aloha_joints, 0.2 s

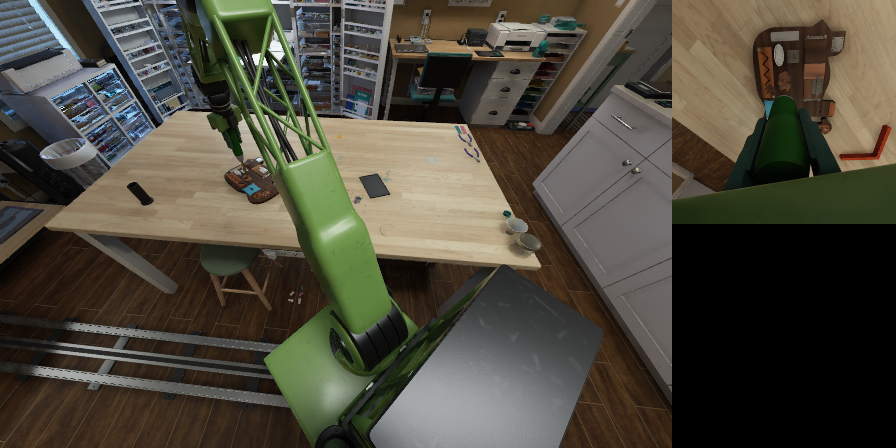R joints 6 37 94 1 48 -25, 890 -79 195, 3 1 -100, 33 -94 0, 37. Torso joints 555. Base. Camera -2 145 710, 48 -41 -78, -65 -76 0
[0.099, 0.637, 1.644, 0.016, 0.832, -0.444, 0.35, 0.555, 0.000, 0.000, 0.000]

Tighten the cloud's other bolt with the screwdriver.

[0.094, 0.657, 1.605, 0.016, 0.851, -0.438, 0.28, 0.555, 0.000, 0.000, 0.000]
